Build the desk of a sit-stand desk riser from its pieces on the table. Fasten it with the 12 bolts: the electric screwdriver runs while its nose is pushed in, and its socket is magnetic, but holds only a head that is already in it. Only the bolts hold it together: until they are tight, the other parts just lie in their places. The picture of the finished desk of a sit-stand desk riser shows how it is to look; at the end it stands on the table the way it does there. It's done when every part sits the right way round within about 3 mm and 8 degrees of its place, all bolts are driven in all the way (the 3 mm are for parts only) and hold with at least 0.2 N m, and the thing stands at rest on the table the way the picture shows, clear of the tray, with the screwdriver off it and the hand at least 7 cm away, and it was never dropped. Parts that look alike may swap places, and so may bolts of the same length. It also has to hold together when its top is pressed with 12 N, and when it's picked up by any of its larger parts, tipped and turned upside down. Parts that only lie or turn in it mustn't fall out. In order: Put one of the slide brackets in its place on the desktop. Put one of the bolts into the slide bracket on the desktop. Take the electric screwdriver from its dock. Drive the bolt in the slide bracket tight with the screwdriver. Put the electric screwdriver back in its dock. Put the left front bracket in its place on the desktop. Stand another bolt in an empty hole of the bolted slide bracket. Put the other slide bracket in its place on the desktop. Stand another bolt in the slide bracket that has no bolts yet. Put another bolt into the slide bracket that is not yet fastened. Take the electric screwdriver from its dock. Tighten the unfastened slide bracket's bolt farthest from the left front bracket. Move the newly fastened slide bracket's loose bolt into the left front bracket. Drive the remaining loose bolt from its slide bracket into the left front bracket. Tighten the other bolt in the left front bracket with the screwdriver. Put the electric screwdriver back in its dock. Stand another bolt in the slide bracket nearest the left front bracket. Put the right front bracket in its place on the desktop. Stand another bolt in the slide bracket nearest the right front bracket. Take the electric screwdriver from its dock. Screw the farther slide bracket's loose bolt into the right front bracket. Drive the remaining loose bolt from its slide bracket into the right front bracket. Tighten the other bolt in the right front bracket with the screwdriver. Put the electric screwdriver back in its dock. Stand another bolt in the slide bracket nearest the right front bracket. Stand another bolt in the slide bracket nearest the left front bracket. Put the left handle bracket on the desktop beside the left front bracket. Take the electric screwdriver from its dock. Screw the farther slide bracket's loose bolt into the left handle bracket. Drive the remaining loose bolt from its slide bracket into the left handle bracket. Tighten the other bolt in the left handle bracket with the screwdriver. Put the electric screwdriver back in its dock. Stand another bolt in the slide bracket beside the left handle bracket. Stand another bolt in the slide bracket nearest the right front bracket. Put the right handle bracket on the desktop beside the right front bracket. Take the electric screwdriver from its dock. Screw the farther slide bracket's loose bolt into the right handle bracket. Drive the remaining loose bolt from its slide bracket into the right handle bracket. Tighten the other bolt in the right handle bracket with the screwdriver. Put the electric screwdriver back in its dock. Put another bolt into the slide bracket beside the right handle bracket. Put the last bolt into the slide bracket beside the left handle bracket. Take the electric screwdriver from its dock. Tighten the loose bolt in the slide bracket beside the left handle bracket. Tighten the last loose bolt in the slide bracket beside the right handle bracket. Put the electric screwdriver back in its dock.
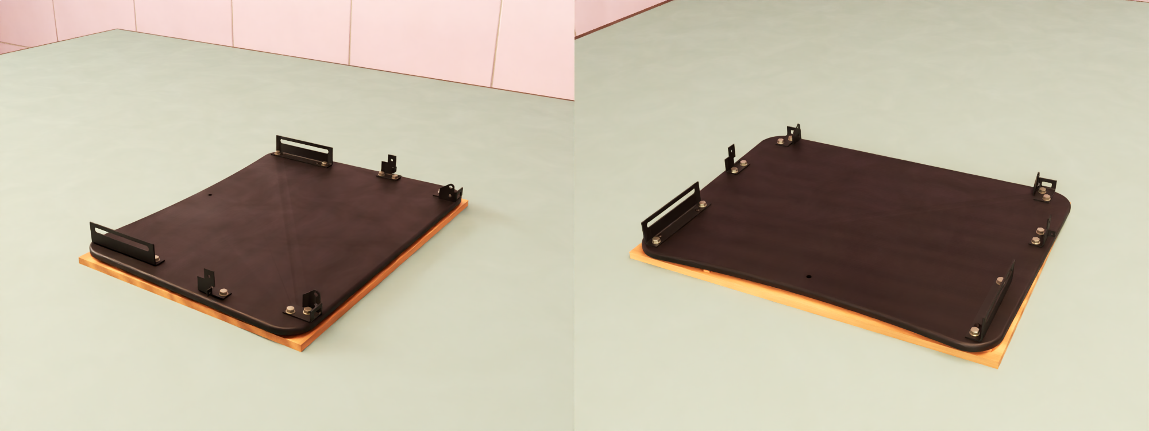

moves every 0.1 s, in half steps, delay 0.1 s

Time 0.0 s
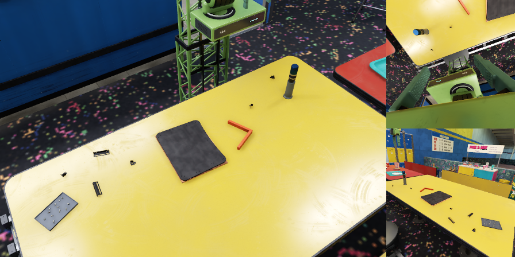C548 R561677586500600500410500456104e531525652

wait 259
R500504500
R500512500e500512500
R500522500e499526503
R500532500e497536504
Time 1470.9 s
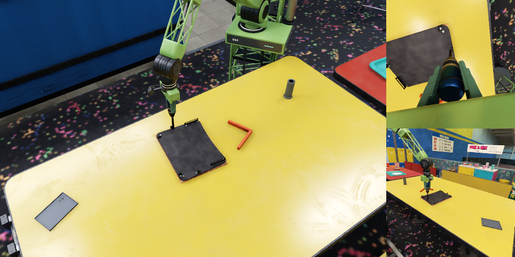C548 R466771522499600499455500590036e511628593

hold
hold
hold
hold
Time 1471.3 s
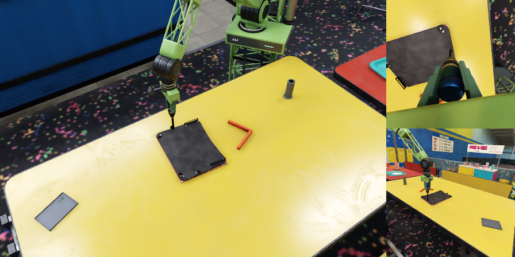C548 R466771522499600499455500590036e511629592

hold
hold
hold
hold
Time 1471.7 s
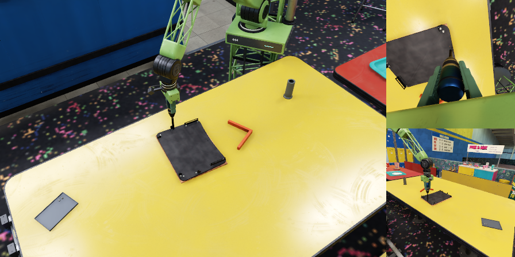C548 R466771522499600499455500590036e511629592

hold
hold
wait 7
R501500502
hold
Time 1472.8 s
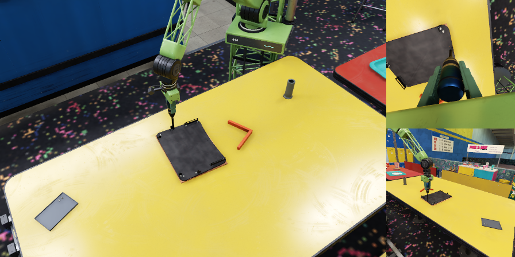C548 R466771522499600499455500590036e511629592

R501498502
hold
hold
R500498500
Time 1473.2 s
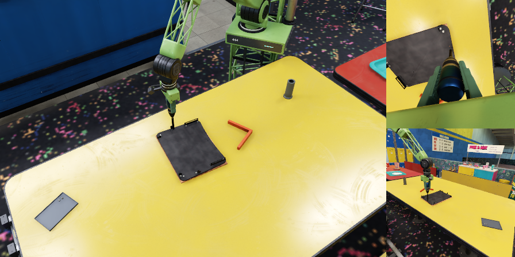C548 R466771522499600499455501590036e511628593

hold
hold
hold
hold
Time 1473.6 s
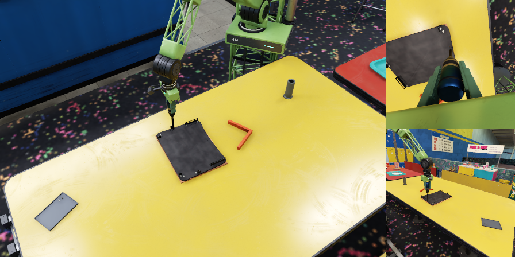C548 R466771522499600499455500590036e511628593

hold
hold
hold
hold
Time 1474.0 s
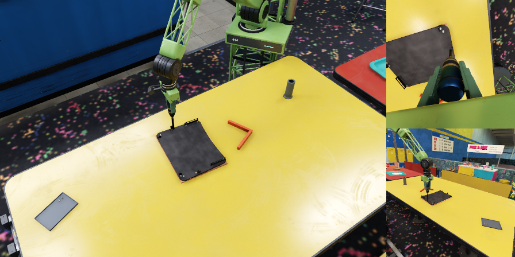C548 R466771522499600499455500590036e511628593

hold
hold
hold
hold
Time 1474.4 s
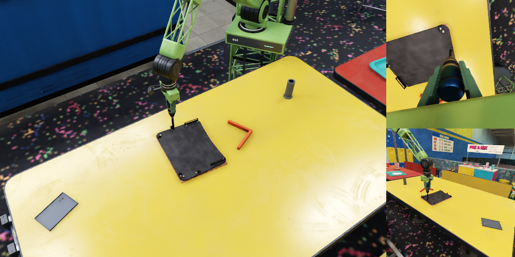C548 R466771522499600499455500590036e511628593

hold
hold
hold
hold
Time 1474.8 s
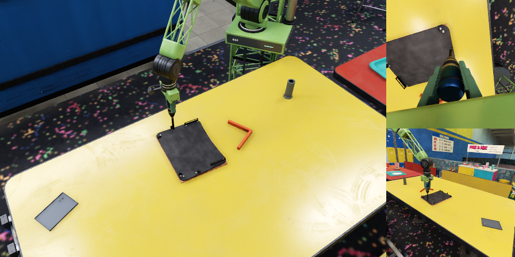C548 R466771522499600499455500590036e511628593

hold
hold
hold
hold
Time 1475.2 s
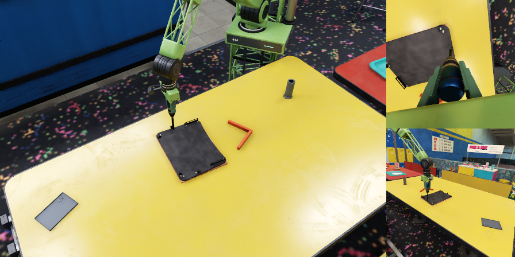C548 R466771522499600499455500590036e511628593

R500500500
R498502501
R497502499
R496502500
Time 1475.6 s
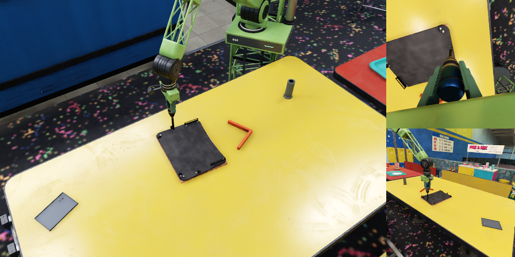C548 R466771522500600499455500590036e511629593

R495502498502500499500
R492502497501500497500
R492502497501500497500
R489502496501500497500
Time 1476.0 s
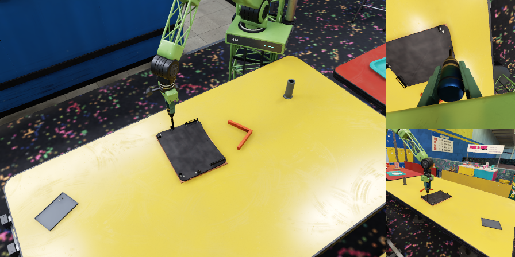C548 R465771521502600501456501590036e510630592

R489502496501500497500
R489502496503500496500
R489502496503500496500
R487502495503500496500
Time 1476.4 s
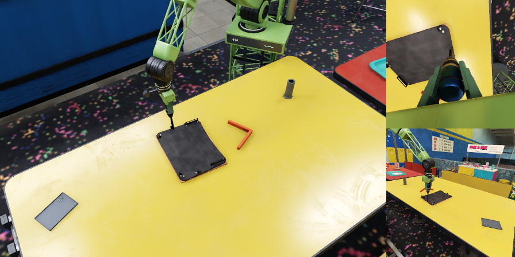C548 R464771521507600503456501590036e507632591

R486502493503500496500
R486504493503500496500
R486504493503500496500
R486504493503500496500
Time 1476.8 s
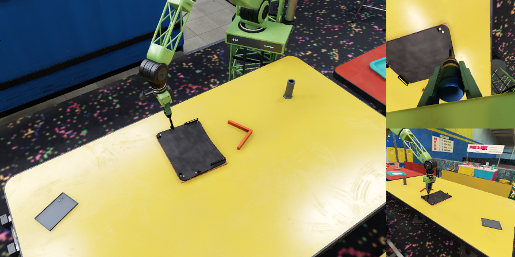C548 R462771519514599506456501590036e503637590

R486504493503500496500
R486504493502500495500
R486504493502500495500
R488504493504500494500
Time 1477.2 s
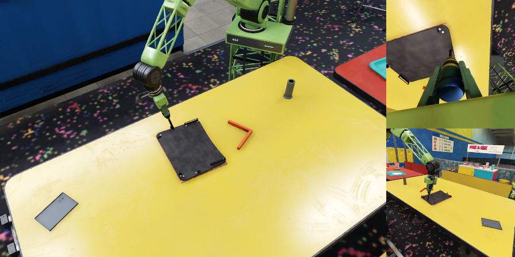C548 R459772518521597509456501590036e499641588

R488504493505500496500
R488504494502500495500
R489504496502500495500
R492504497503500496500
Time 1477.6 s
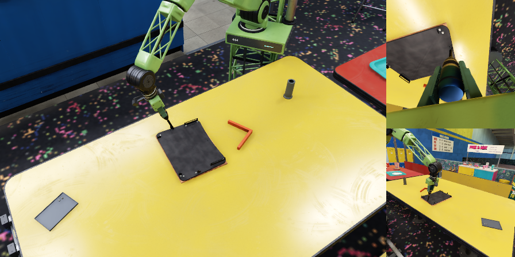C548 R457772517528595513456501590036e496647586

R492502497503500496500
R492502497503500496500
R495504498503500496500
R496502497501500497500
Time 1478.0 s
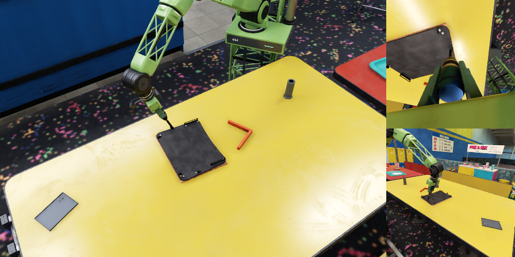C548 R456773517532593515456501590036e493651585

R497502499501500497500
hold
hold
R500500500500500500500
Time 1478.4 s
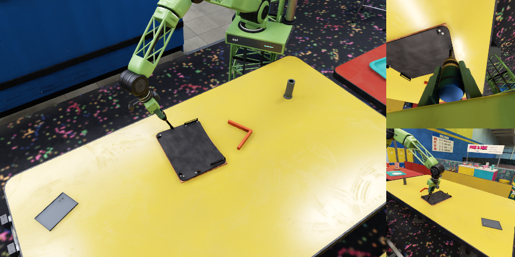C548 R455773516535592516456501590036e492653584

hold
R500498500
R499496498
R499492498
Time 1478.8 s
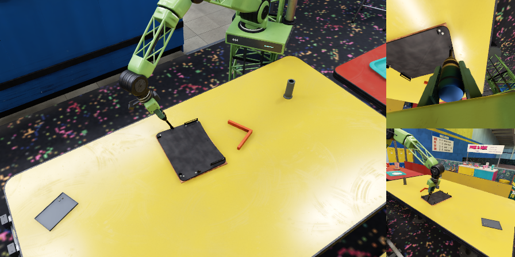C548 R455773516535592516456501590036e492653584

R499490498
R500490496
R501490493
R503492492
